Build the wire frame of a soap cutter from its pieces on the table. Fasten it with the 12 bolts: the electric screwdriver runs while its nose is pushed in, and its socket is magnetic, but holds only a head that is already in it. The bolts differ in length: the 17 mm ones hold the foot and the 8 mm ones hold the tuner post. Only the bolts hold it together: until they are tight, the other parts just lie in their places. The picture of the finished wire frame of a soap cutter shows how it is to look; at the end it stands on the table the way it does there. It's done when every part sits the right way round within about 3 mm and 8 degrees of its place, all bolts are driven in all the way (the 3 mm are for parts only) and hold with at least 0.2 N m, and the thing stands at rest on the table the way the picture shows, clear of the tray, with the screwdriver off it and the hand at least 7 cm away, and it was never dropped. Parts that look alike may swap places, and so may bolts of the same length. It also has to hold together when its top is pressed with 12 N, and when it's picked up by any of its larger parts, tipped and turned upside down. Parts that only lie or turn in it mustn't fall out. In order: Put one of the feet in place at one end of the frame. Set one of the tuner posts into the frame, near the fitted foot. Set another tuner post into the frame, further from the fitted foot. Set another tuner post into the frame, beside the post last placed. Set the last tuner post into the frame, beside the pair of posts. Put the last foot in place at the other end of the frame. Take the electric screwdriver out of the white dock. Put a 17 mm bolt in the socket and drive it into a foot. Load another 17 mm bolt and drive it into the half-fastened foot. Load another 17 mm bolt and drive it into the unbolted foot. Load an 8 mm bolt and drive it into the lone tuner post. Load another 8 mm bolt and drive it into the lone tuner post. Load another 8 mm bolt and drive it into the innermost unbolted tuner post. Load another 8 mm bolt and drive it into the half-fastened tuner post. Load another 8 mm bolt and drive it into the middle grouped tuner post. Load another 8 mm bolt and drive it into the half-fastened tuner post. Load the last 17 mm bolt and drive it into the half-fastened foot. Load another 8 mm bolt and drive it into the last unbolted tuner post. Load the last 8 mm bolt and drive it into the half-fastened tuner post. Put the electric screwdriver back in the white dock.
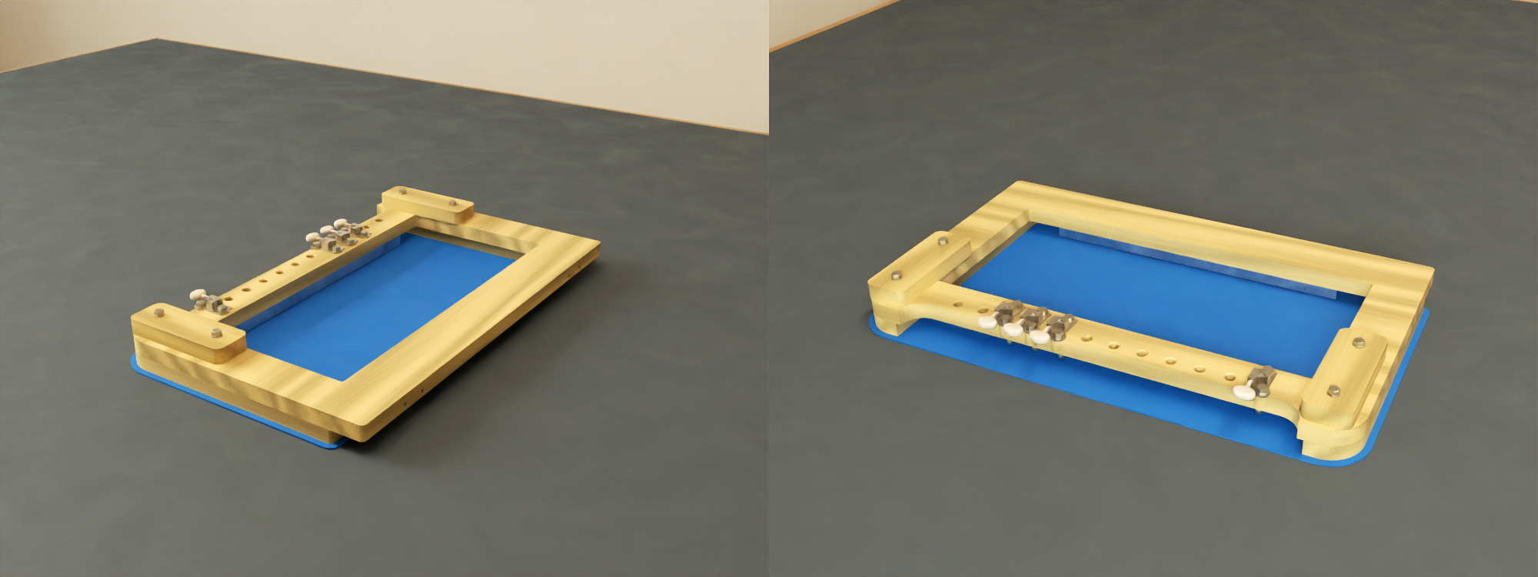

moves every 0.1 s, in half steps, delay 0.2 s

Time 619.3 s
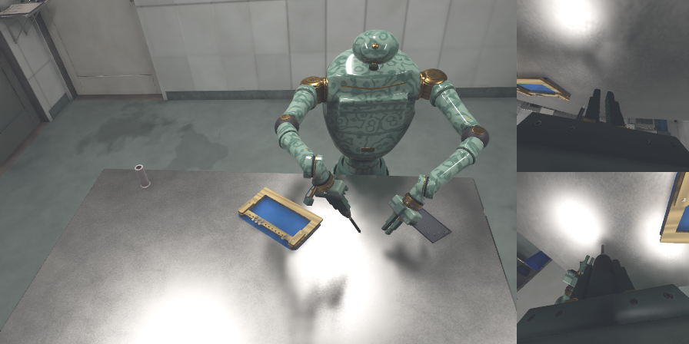C541 R541764494542591498425536556036e499724565 L583799494439576477543507410011e671746554

R386506527501500531500 L530506515537452496500
R386504527501500531500 L530506515535452496500
R394504527502500527500 L532506516536450494500e504480499
R405506524500500524500 L530506515534450494500
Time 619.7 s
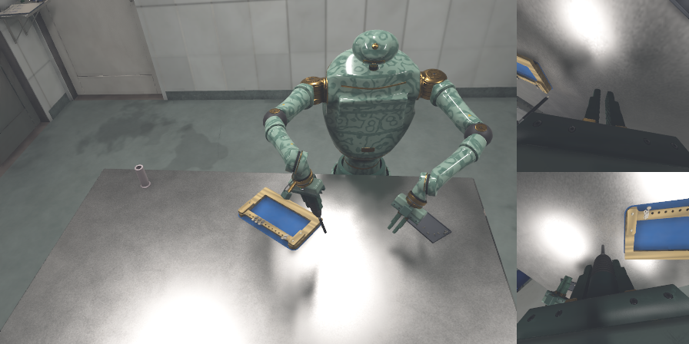C541 R517766499522598498419519556036e489720571 L590801497448583480571529436011e673743554

R422508517501500520500 L530506513532448493500
R443512513501500516500 L532508514532446493500
R466516506500500510500 L534508514530446493500
R483516503 L532508514528446493500
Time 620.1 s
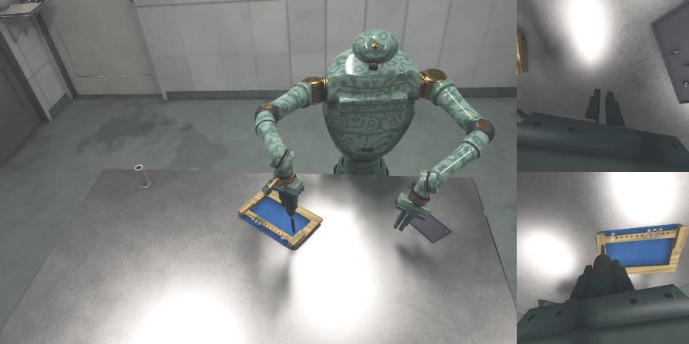C541 R496768504504600499417504556036e482718577 L596803500459590484590537476011e674740554

R493512503500500502500 L532506514526446492500
R500508502 L532506516524444492500
R502504502 L532506516522444490500
L532506514520444489500
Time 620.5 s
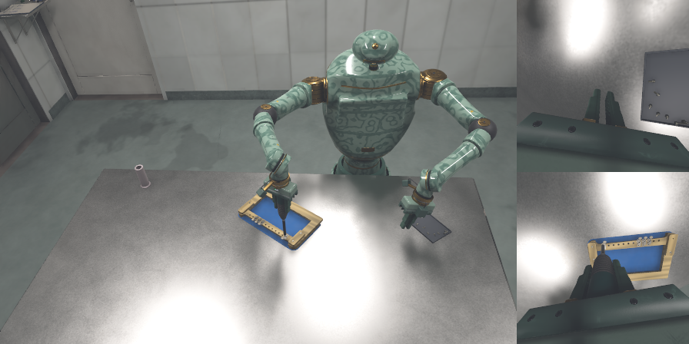C541 R491772504499600499417500556036e481719577 L603805503469594488592533522011e676738554

R500496500 L532506514518442489500
L532508514518442489500
L532508516516442489500
L530506515515442486500
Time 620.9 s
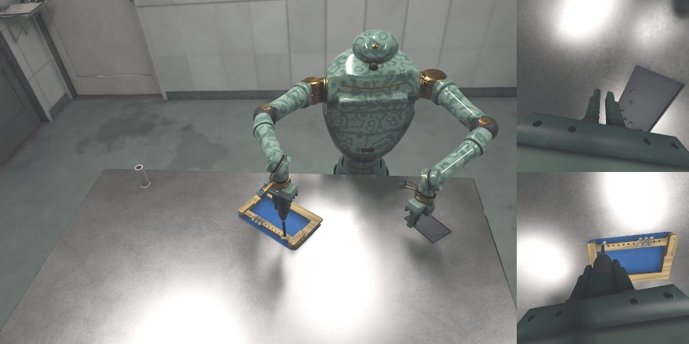C541 R491773504499600499417500556036e481720577 L610806506480598492575521563011e677737554

L530504515513444486500
L530504515510444488500
L526504513508450489500
L523504510506462489500e498490498
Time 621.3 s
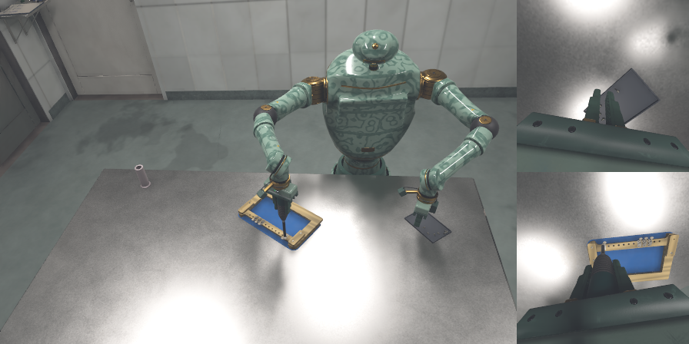C541 R491773504499600499417500556036e481720577 L618808509493600497538506592011e677736554

L515502507503474492500
L509500506501484496500
L506498503500492498500
hold
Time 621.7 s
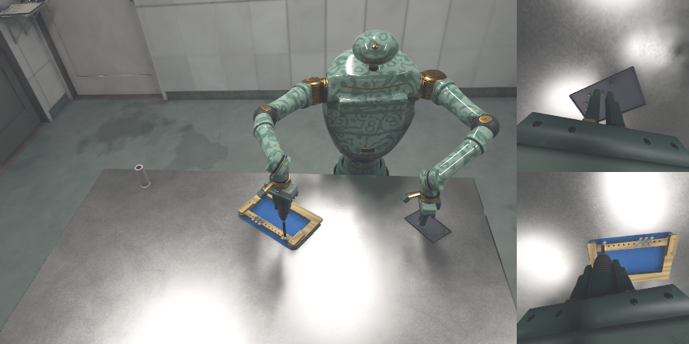C541 R491773504499600499417500556036e481720577 L622809511500600499514501599011e677735554

hold
hold
hold
hold
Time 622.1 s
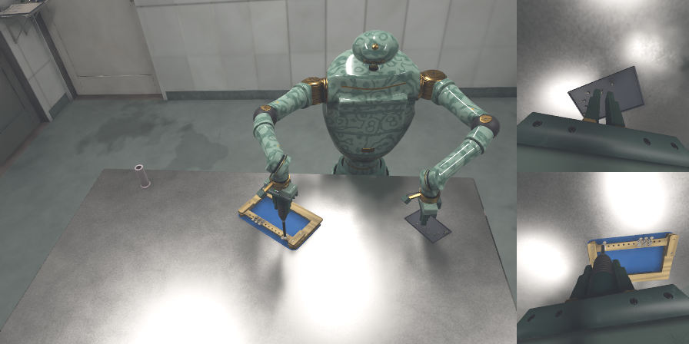C541 R491773504499600499417500556036e481720577 L622809511501600500510500599011e677735554

hold
hold
hold
hold
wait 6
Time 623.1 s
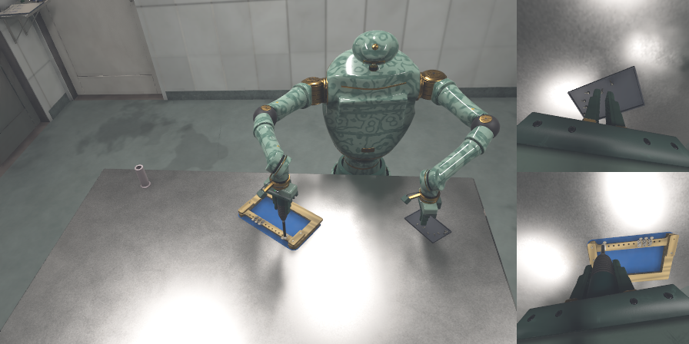C541 R491773504499600499417500556036e481720577 L622809511501600500510500599011e677735554

hold
R502498502
R502500500
R500504500
R502506500
R502504502
hold
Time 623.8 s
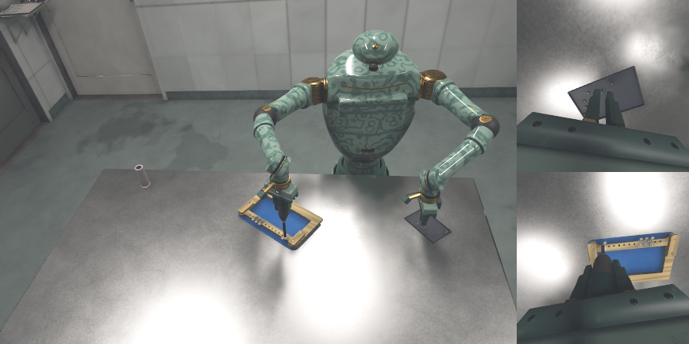C541 R491774504499600499417500556036e481721577 L622809511501600500510500599011e677735554

R500498502
hold
R502500500
R502500502
hold
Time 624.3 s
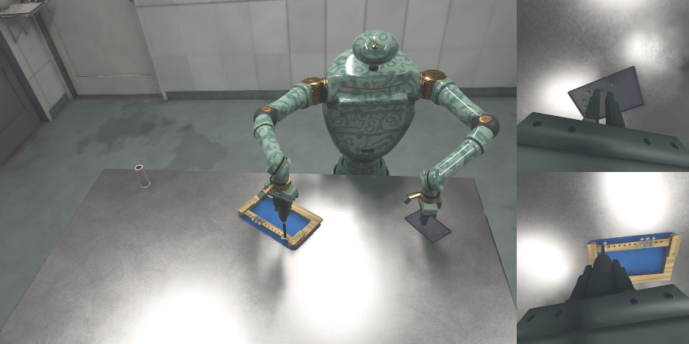C541 R491775504499600499417500556036e481721577 L622809511501600500510500599011e677735554

R499498504
R497498504
hold
R498498500
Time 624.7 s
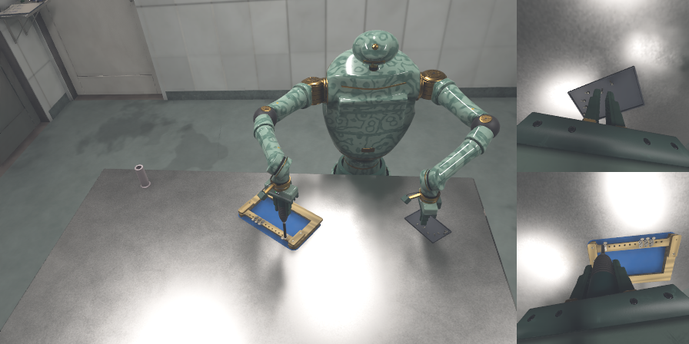C541 R491775504499600499417500556036e480721577 L622809511501600500510500599011e677735554

R500496498
R502496498
R504496501
R504496503
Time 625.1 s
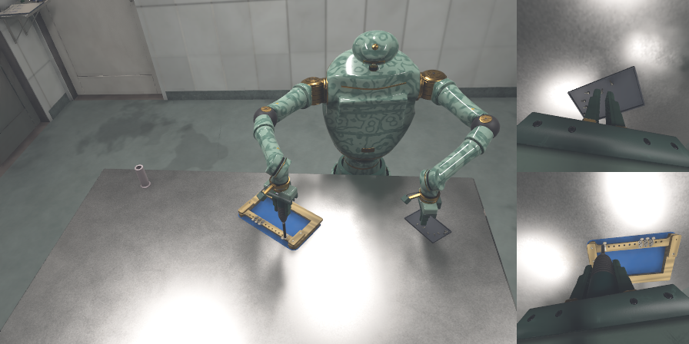C541 R491775504499600499417500556036e481721577 L622809511501600500510500599011e677735554

R501498504
R499498504
R497498504
R496498501
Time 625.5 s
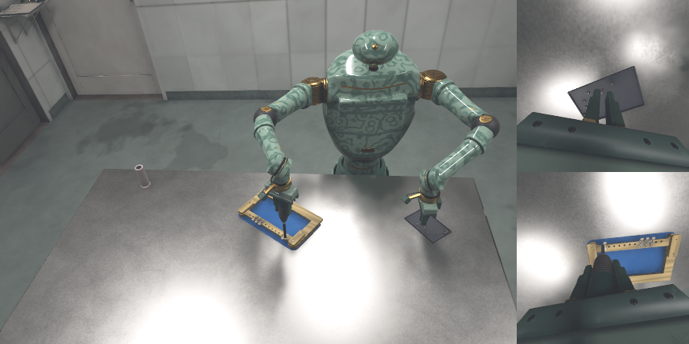C541 R492776504499600499417499556036e481721577 L622809511501600500510500599011e677735554

R498498500
R502498500
R504498501
R502500500
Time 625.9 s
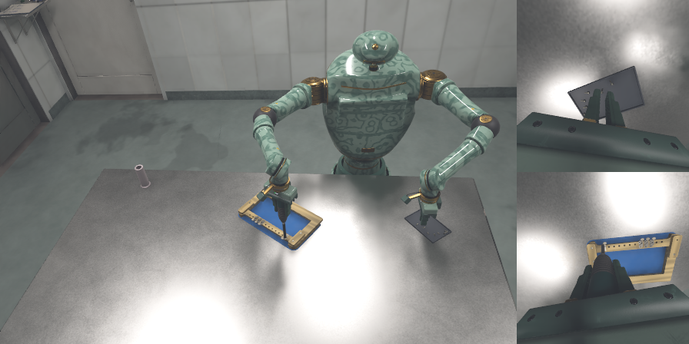C541 R491776504500600499417500556036e480722577 L622809511501600500510500599011e677735554

hold
hold
hold
hold
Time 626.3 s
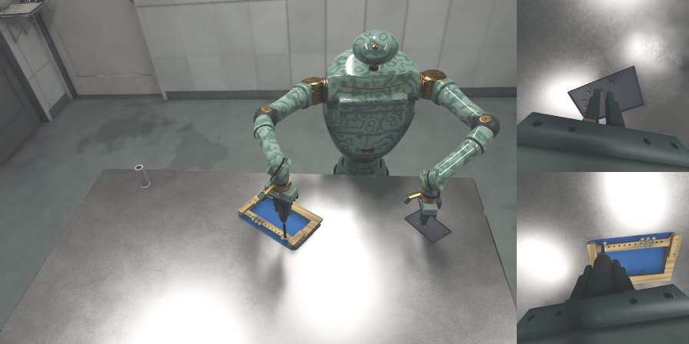C541 R491776504499600499417499556036e481722577 L622809511501600500510500599011e677735554

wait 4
R500504500
R500508500
R500508500
R500508500
R500508500
hold
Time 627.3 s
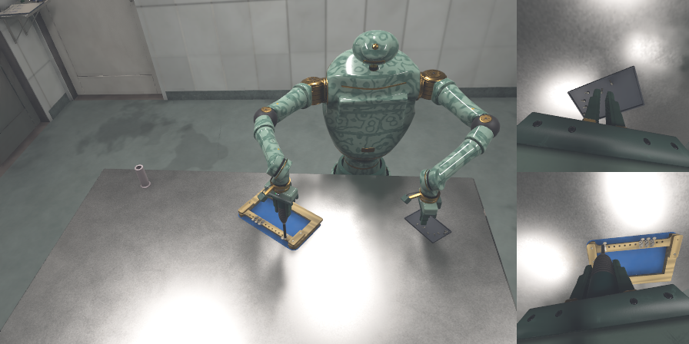C541 R491777504499600499417500556036e481722577 L622809511501600499510500599011e677735554

R500508500
R500510500
R500510500
hold
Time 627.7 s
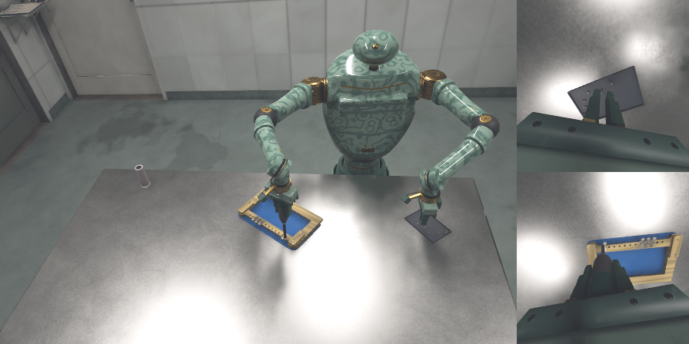C541 R491777504499600499417499556036e481722577 L622809511501600500510500599011e677735554

hold
R500510500
R500512500
hold
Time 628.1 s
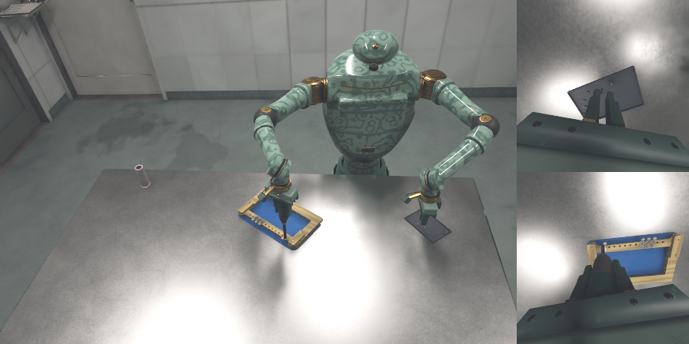C541 R491777504499600499417500556036e481723577 L622809511501600499510500599011e677735554

hold
hold
hold
hold
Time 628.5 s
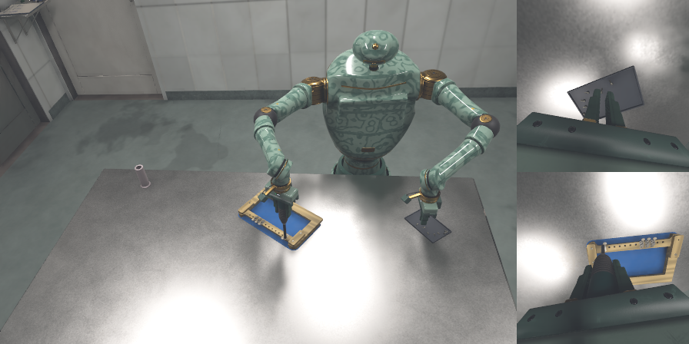C541 R492778504499600499417499556036e481723577 L622809511501600499510500599011e677735554

hold
hold
R498512500
hold
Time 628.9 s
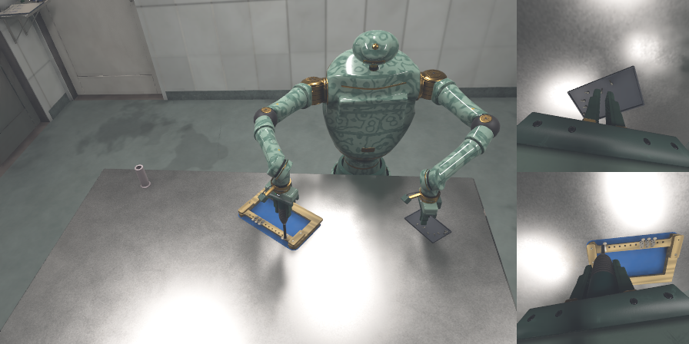C541 R492778504498600499417499556036e481723577 L622809511501600499510500599011e677735554

hold
hold
hold
R500512500
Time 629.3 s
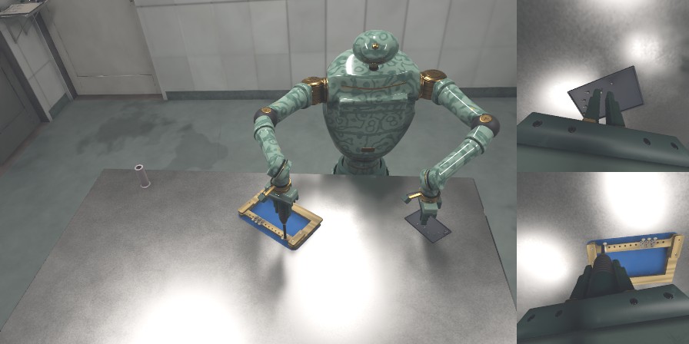C541 R491778504499600499417500556036e481723577 L622809511501600499510500599011e677735554

hold
hold
hold
hold
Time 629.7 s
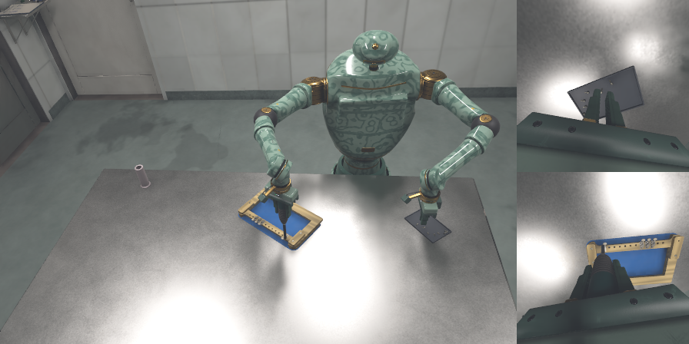C541 R491778504499600499417499556036e481723577 L622809511501600499510500599011e677735554

hold
hold
hold
hold
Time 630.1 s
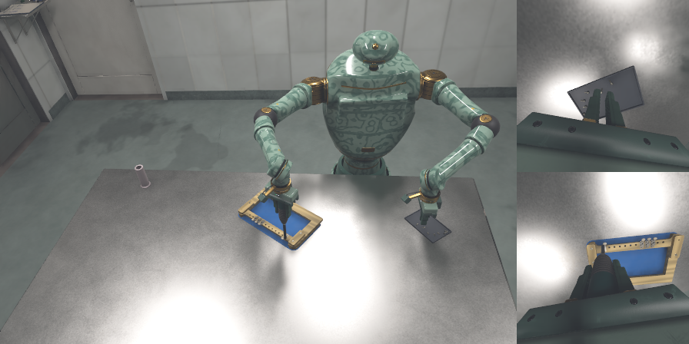C541 R491778504498600499417499556036e481723577 L622809511501600499510500599011e677735554

hold
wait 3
R500492500
R498466500
R498462500
